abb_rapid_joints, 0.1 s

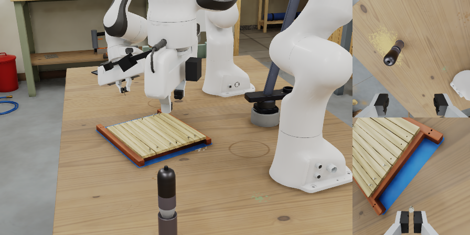R joints -6 13 21 145 68 34 -103, 475 -188 100, -2 60 -80, 83 -43 -35, 6. L joints -7 -23 -17 142 -8 61 -50, 438 542 330, 0 0 -100, -50 -86 0, 60. Camera 587 1299 625, -18 -90 -40, -98 21 -2
T_ROB_R: MoveAbsJ [-5.8,12.9,21.2,144.8,68.0,34.0,-103.4], vmax, fine, tool0;
T_ROB_R: g_MoveTo 6.0;
T_ROB_L: MoveAbsJ [-7.4,-23.1,-17.2,141.9,-7.5,60.6,-49.6], vmax, fine, tool0;
T_ROB_L: g_MoveTo 59.6;

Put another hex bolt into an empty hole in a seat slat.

T_ROB_R: MoveAbsJ [-1.8,15.2,24.5,142.0,62.9,32.2,-112.9], vmax, fine, tool0;
T_ROB_R: g_MoveTo 0.0;
